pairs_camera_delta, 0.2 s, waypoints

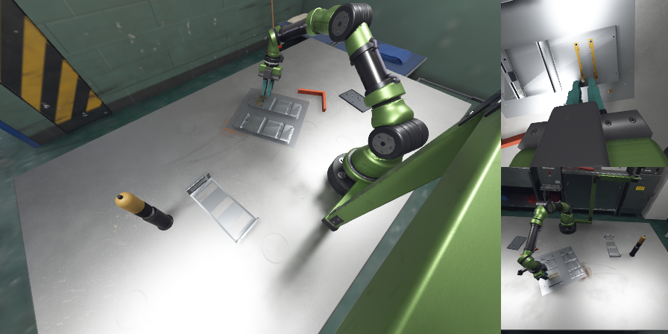R 79 -360 812, -10 67 74, -93 -33 18, 16. Camera 531, 0 -52 -85

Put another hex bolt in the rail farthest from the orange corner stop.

position x=+0 y=-2 z=-3 rotation rx=+0.0 ry=+0.0 rz=+0.0 grip=+10
